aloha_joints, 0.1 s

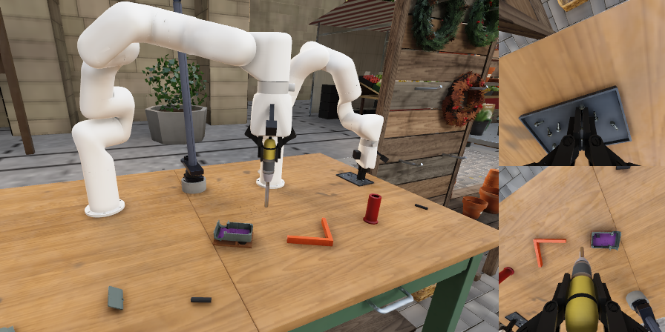R joints 36 22 16 81 -6 78 80, 445 105 278, 0 0 -100, -47 -88 0, 31. L joints -31 21 -41 135 19 31 -16, 174 752 28, -7 1 -100, 94 -33 -6, 2. Camera 1054 -230 480, -86 39 -33, 41 91 3
[-0.542, 0.362, -0.719, 2.354, 0.332, 0.549, -0.282, 0.02, 0.624, 0.378, 0.283, 1.422, -0.101, 1.357, 1.401, 0.35]

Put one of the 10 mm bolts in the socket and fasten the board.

[-0.542, 0.364, -0.719, 2.355, 0.330, 0.549, -0.281, 0.00, 0.624, 0.377, 0.283, 1.420, -0.101, 1.360, 1.401, 0.00]
